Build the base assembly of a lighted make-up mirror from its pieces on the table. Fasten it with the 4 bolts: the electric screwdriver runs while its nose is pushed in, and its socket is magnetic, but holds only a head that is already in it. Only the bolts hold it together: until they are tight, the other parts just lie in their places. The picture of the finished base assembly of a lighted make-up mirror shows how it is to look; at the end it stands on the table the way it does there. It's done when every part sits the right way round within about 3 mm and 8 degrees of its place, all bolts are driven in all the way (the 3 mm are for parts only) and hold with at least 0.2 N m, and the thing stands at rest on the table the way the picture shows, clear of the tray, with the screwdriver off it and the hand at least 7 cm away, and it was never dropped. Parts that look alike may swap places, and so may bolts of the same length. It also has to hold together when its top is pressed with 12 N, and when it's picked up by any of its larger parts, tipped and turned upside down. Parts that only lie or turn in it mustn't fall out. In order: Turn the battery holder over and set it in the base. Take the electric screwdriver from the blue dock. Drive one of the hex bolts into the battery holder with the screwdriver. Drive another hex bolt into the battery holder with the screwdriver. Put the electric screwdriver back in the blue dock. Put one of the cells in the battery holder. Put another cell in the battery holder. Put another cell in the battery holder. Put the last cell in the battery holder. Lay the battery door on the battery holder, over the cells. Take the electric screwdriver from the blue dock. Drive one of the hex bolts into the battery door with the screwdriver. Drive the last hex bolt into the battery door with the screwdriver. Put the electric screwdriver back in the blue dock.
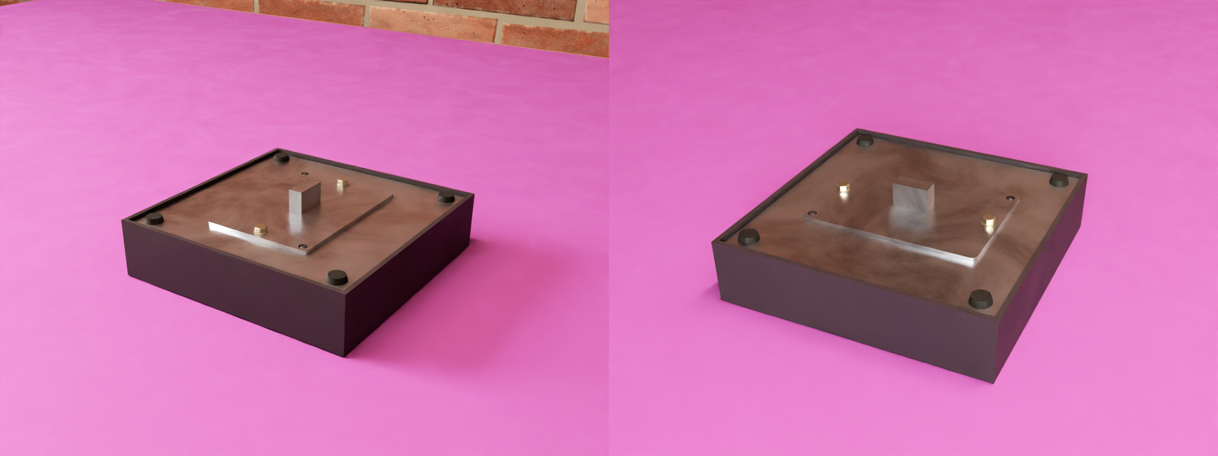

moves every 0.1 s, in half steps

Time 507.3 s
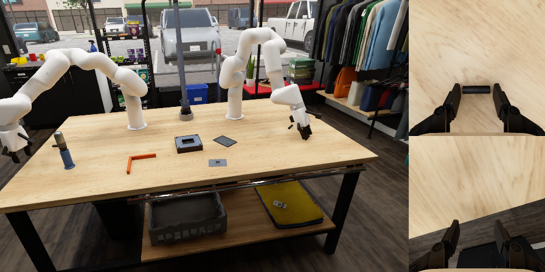C527 R271647496500600500482500402060e349544556 L638653542534590472436500423057e572527599

L500500500
hold
hold
hold
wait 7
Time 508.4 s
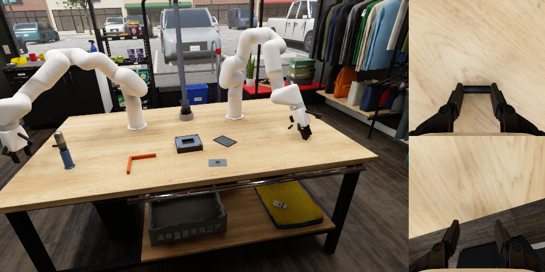C527 R271647496500600500482500402060e349544556 L638653541534590472436500423048e572527599

L500490500
L498474500
L498462500
L498462500
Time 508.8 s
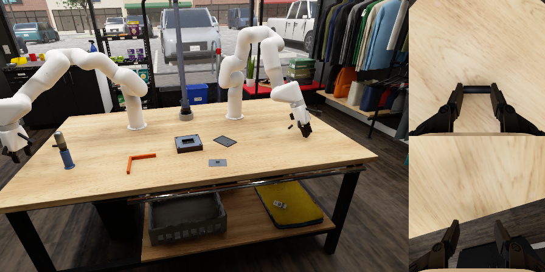C527 R271647496500600500482500402060e349544556 L638648541534589471436500423048e568525601

L498472500
L498484500
L500498502
hold
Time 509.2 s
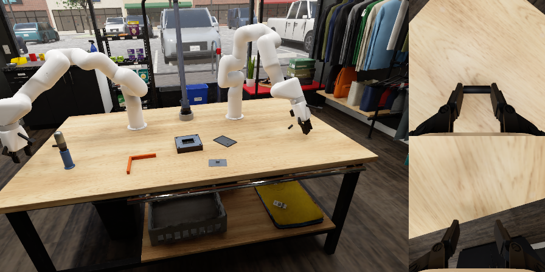C527 R271647496500600500482500402060e349544556 L638644542534590472436500423048e564523602

hold
hold
hold
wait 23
R502500502500502500500 L494498499500502502500
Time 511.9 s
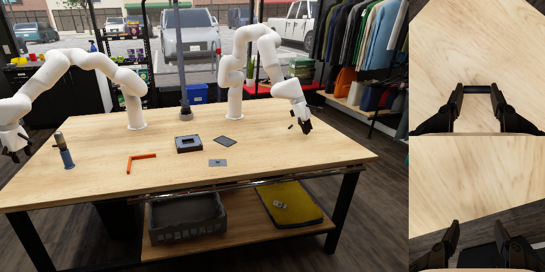C527 R271647496500600500482500402060e349544556 L638644541534590472436500423048e564523602

R503496510500508498500 L482488498502508502500
R506490521498516496500 L466478496504516500500
R509484531497526494500 L444468496504526502500
R512484538497532494500 L426468500506532505500
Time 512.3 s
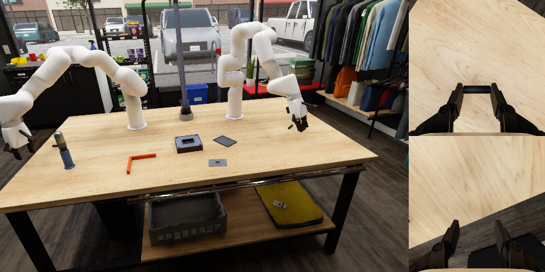C527 R273645502504600498468499405060e350541558 L628639541528591469425501434048e559520608

R514482542497536492500 L410470496508536503500
R513482544497538492500 L400480497510538503500
R513486546497538492500 L394484498510538503500
R515490544495536491500 L396488499508538503500
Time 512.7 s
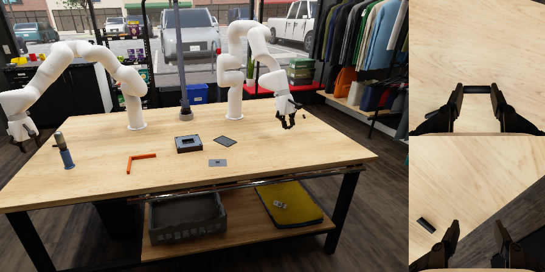C527 R276642511508599493443499418060e353535563 L607635540519593469410504457048e555517624

R517494548495536493500 L394492496508538503500
R515496548495536493500 L400494495510536503500
R519500548495536493500 L394492492510538501500
R512500552494536495500 L398494493508538499500
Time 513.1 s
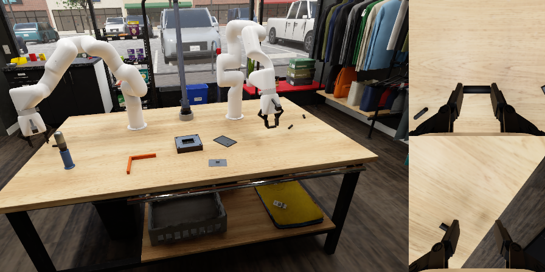C527 R279641522510599486422499437060e356530570 L584633539510595471401505484048e552517634

R513500546492536495500 L398496493508538499500
R515502546492538495500 L396496493508538499500
R513502546492536495500 L398496497508536499500
R513504544492536497500 L394496498508538497500
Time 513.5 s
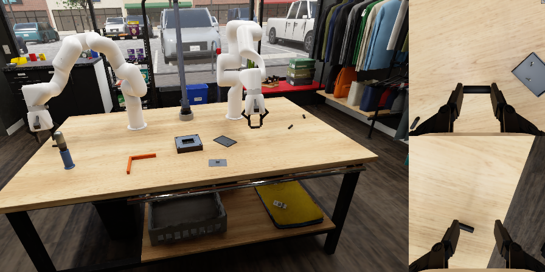C527 R282641532508597478408499462060e359525576 L562632538504597475401507513048e551517638

R514508542492536497500 L400500499508536497500
R514510540492536497500 L400500497506536497500
R509512543492534497500 L400502495506538497500
R510512533494528499500 L404502494507538495500
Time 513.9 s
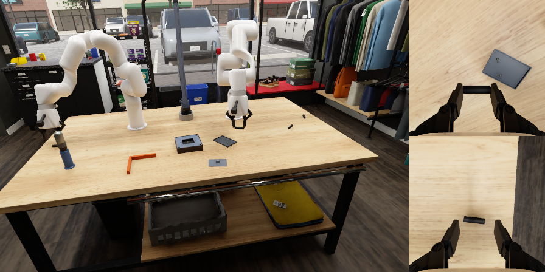C527 R285644541503596471401500487060e362523582 L540633537501598479409509541048e551517637

R509508525496522500500 L400500493507538495500
R506504515496512500500 L400498493505536494500
R503502508498506500500 L398500493505536494500
L398502493505538494500
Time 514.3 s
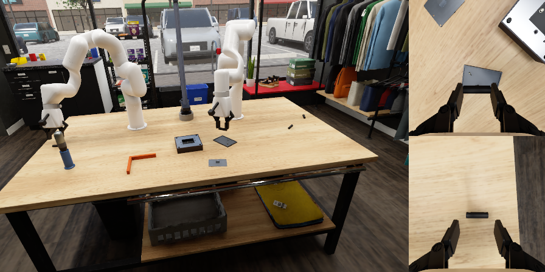C527 R286644544501595468400499496060e363522584 L518633535500599483424511565048e548516629

L404504494505536494500
L400504495505538494500
L402508493503538492500
L404510492501536492500
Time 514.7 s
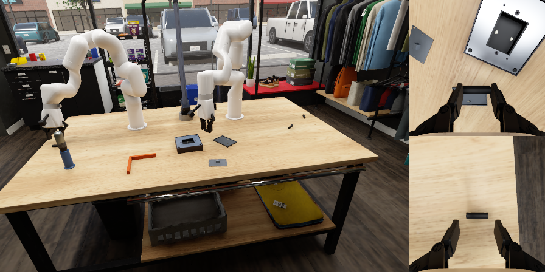C527 R286645544501595469400499496060e364522584 L496634534501599486446512584048e542517619

L402512493501536492500
L406514494501536492500
L414522495501534494500
L422526496501530494500
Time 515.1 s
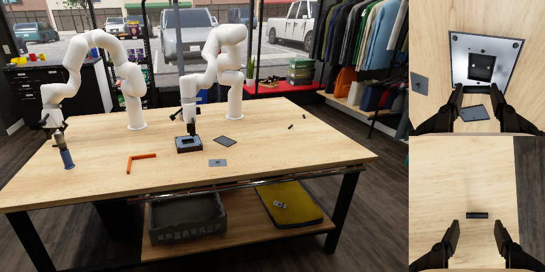C527 R286645544501595469400499496060e364522584 L477638533503599487471513595048e534521608

L446520494498522496500
L466510496498514498500
L486504498
hold
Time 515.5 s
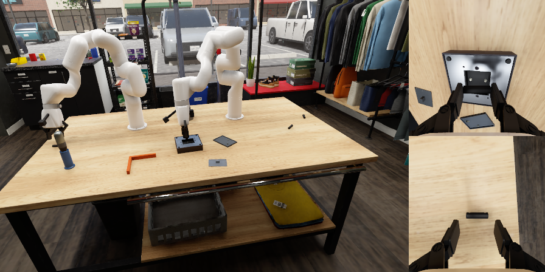C527 R286645544501595469400499496060e364522584 L470640532504599486480515597048e530523603

hold
hold
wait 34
L500504498
L500512498
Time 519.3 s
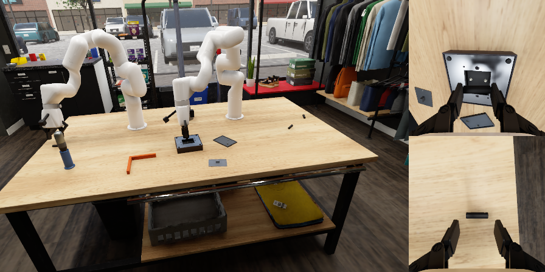C527 R286645544501595469400499496060e363522584 L470640532504599486480515597048e530523603

L500520496
L500514498498500502500
hold
hold
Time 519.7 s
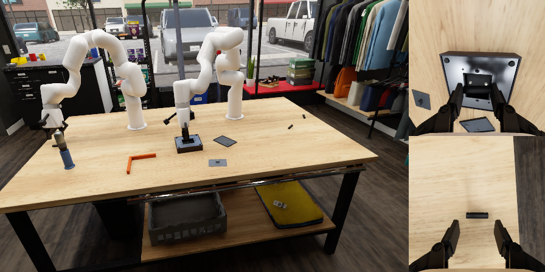C527 R286645544501595469400499496060e364522584 L470643531503599485479515597048e529524602

hold
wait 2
L500504498
L500508498
L500510498
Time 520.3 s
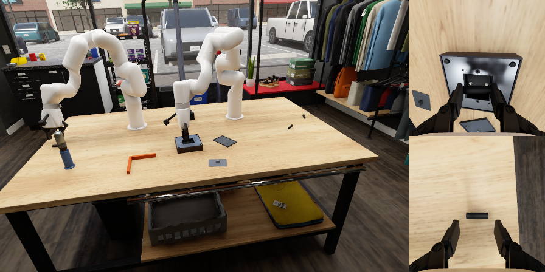C527 R286645544501595469400499496060e364522584 L470644531503599485479515597048e529524601

L498508502
L500506504504500500500
L500506502510500501500
L502506498516500504500
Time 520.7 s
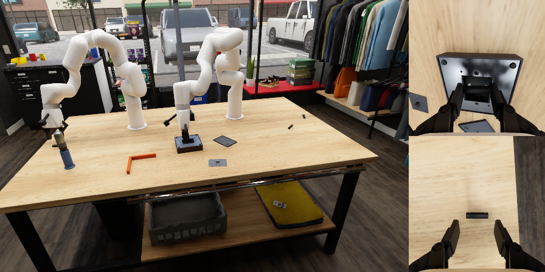C527 R286645544501595469400499496060e364522584 L470645531503599488479512597048e528525600

L500506498520500504500
L500508498518500504500
L500508498510500503500
L500510500504500500500
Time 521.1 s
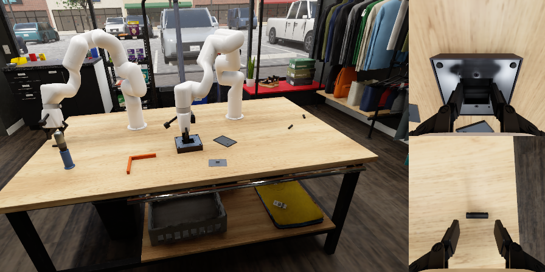C527 R286645544501595469400499496060e364522584 L471647531500600500479500598048e529527596

L498510500
L498510500
L502500500
hold
